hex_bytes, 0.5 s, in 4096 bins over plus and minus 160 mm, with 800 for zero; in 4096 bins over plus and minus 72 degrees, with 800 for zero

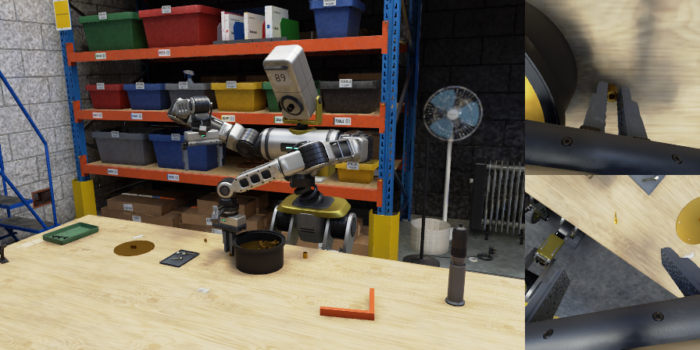R -215 320 1545, 0 100 0, -91 1 -41, 110. L -123 576 1404, -1 100 0, -79 0 61, 14. Base. Camera 602, -1 23 97, 100 3 0

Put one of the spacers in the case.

8008008008008008000008107F7600800800800FFE800800800
